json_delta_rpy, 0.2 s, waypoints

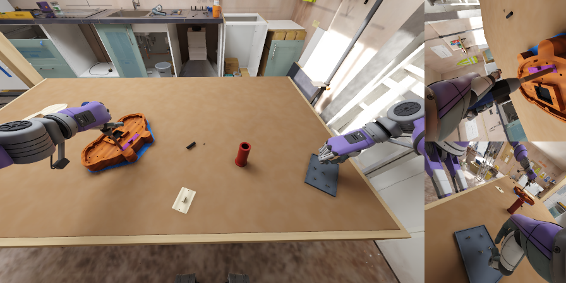R 450 -405 809, 0 1 -100, -4 100 1, 3, tips 18 34 106, 18 60 108, 6 43 74, -10 40 66. L 569 386 935, 76 53 -38, -56 83 3, 0, tips 65 -96 78, 21 -36 81, 4 -33 73, -11 -27 53. Base. Head 0 50. Camera 181 0 1247, 64 0 -77, 0 -100 0

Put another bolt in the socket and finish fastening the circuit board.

{"right": {"position": {"x": 1.0, "y": 0.9, "z": -12.0}, "rotation": {"roll": -0.5, "pitch": 0.0, "yaw": 3.0}, "thumb": {"thumb_x": 0.0, "thumb_y": 0.1, "thumb_z": 0.0}, "index": {"index_x": 0.0, "index_y": -0.2, "index_z": -0.1}, "middle": {"middle_x": 0.4, "middle_y": 0.2, "middle_z": -0.4}, "ring": {"ring_x": 0.0, "ring_y": 0.0, "ring_z": -0.1}}, "left": {"position": {"x": -0.3, "y": -0.2, "z": 0.3}, "rotation": {"roll": -0.2, "pitch": 0.2, "yaw": 0.0}, "thumb": {"thumb_x": -0.7, "thumb_y": 0.1, "thumb_z": 1.7}, "index": {"index_x": 0.6, "index_y": -0.4, "index_z": -6.9}, "middle": {"middle_x": 0.7, "middle_y": -2.1, "middle_z": -5.5}, "ring": {"ring_x": -0.2, "ring_y": -4.3, "ring_z": -3.1}}}
